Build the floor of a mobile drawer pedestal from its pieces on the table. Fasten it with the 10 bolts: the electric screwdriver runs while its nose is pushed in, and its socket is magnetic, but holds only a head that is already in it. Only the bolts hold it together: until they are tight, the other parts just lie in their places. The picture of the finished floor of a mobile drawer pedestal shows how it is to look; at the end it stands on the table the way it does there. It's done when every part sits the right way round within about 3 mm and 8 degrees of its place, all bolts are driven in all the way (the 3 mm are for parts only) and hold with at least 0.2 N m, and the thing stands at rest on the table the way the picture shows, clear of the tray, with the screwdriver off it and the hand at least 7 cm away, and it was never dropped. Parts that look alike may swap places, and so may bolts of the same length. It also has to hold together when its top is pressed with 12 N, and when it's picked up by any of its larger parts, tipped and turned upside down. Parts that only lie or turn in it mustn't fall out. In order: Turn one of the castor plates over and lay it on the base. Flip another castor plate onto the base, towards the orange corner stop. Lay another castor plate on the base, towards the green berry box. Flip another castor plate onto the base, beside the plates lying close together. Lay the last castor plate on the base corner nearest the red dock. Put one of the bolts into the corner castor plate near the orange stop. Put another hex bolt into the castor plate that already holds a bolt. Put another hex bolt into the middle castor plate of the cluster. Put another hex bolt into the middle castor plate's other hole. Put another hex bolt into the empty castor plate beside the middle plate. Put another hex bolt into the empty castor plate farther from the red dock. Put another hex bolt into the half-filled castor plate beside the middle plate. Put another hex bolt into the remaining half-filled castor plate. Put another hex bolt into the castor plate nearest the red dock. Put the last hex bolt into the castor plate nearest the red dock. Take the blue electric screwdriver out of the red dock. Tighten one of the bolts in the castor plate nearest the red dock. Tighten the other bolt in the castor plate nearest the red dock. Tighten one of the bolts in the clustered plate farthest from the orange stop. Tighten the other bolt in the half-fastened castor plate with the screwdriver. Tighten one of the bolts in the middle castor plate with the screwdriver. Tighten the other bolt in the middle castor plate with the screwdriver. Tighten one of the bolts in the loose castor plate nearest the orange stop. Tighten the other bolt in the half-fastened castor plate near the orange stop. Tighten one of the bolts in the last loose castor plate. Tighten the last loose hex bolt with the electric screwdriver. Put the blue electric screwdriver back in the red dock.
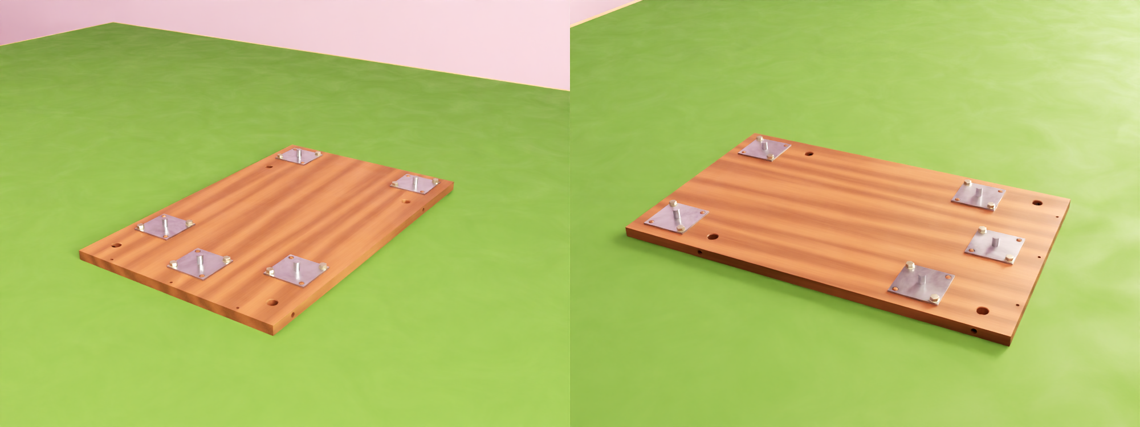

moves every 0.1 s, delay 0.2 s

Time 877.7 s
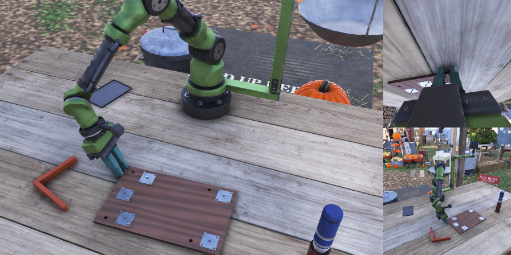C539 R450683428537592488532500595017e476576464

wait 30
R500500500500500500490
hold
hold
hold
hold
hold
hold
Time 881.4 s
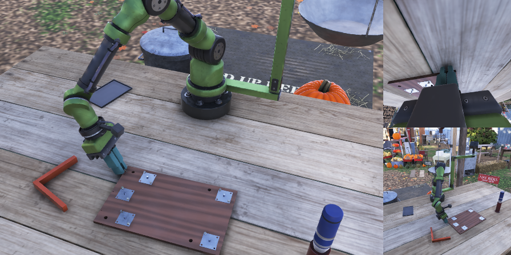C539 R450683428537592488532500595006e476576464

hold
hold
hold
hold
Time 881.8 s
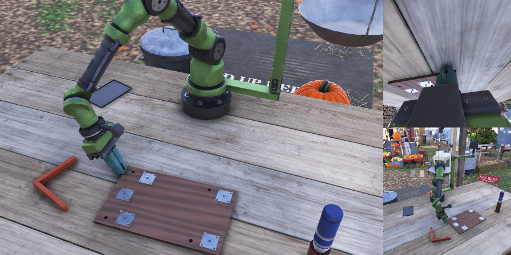C539 R450683428537592488532500595006e476576464

hold
hold
hold
hold
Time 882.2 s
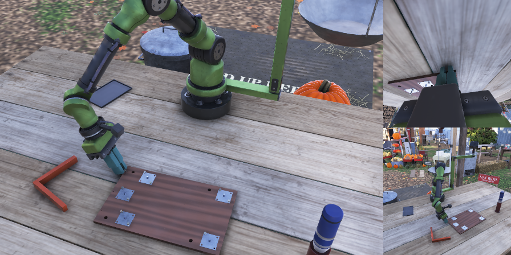C539 R450683428537592488532500595006e476576464

hold
hold
R500495500
R502489498500500501500
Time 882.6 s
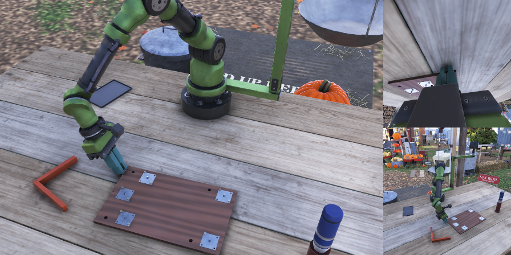C539 R450683428537592488532500595006e476576464

R510486490501497505500
R518488481503495509500
R526491473504493513500
R530495469504491515500
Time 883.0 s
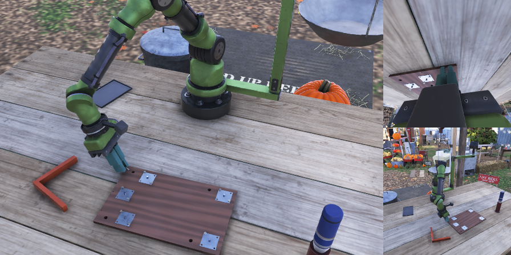C539 R453679425533594490529500596006e479573465

R532497466503490516500
R532498464503491516500
R532499464502491517500
R532499465502491517500
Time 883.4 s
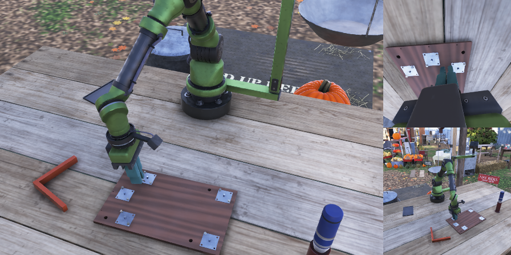C539 R466677412512599498517500599006e494570461

R533498465501491517500
R534497466500491516500
R534497465500490516500
R534498465500491517500
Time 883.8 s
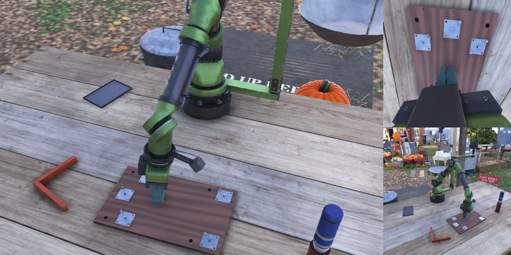C539 R480676397488599500504500600006e511573455

R535499465499491517500
R535500466498490517500
R533501465497491517500
R531501465497491516500
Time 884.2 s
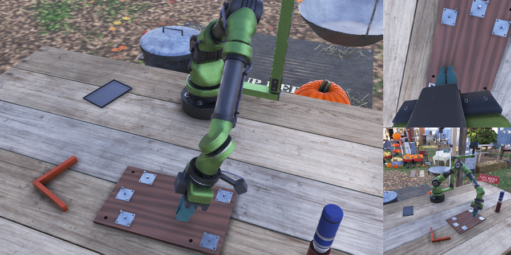C539 R494675382464593496490500599006e528580450

R526502471498492513500
R520504479498494509500
R510507488498497505500
R502508495
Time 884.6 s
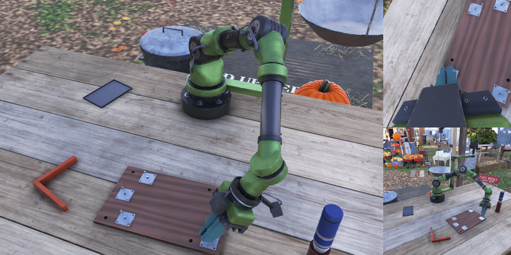C539 R507676369446583488478500597006e541593446

hold
R499502500
hold
hold
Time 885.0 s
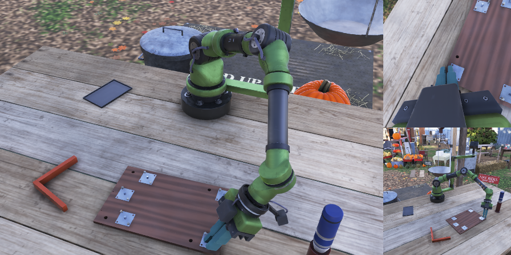C539 R508678367444582486476500597006e544597445

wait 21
R499501500500500501500
hold
hold
R500501500500501501500
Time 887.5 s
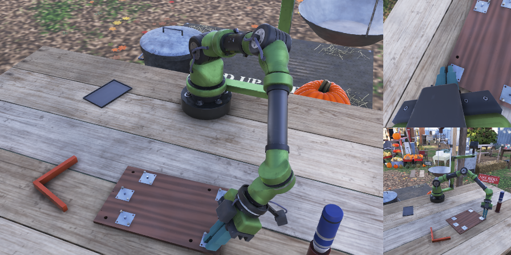C539 R508679367443581486476500597006e544597445

R500501500500501502500
R500501500499501503500
R500501500499501503500
R500501500499501503500
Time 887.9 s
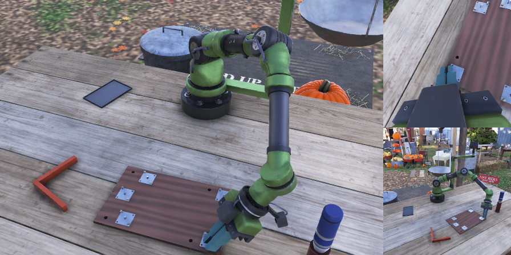C539 R508679367442580486477500597006e545598445

R500500500500501503500
R500499500500501503500
R500499500499501503500
R500500500499501503500
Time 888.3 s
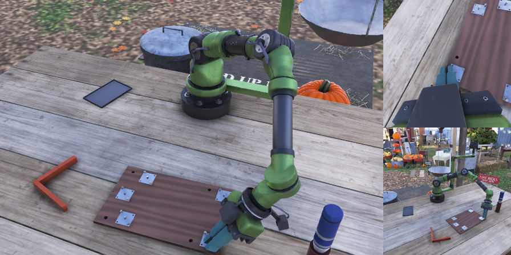C539 R508679367438577487479500598006e547600445

R500500500500501503500
R500500500500501503500
R500500499499501503500
R501501500499502503500e499503498
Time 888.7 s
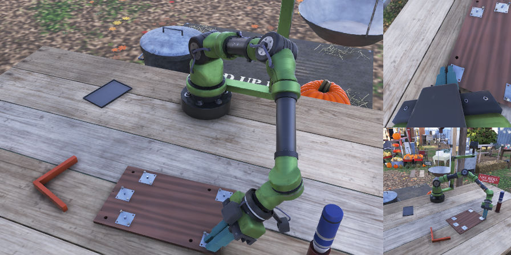C539 R508679367434574487480500598006e548602445

R501501500499502503500
R500501500499501503500
R501500500500501503500
R501500499500501503500
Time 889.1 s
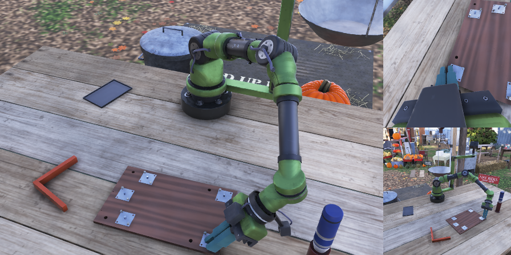C539 R508679367431571487482500598006e548604444

R501500499499501502500
R500500499499501502500
R500500500499501503500e498502498
R500500500499501504500
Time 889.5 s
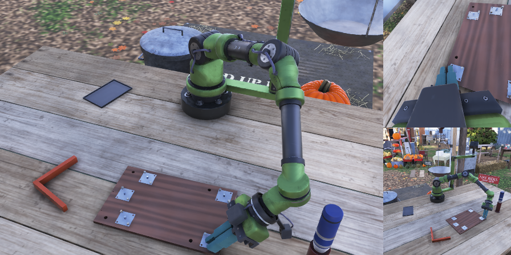C539 R508679367428569488484500599006e550606444

R500500500499502504500
R501500500500502503500
R501501501500503502500
R500501501500504501500
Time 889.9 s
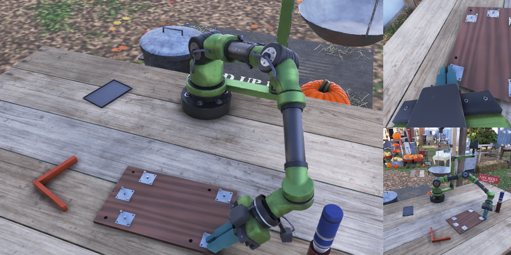C539 R508679367424564489486500599006e550608443

R500501500500504500500
R500501500500504500500
R500501501500503500506
hold
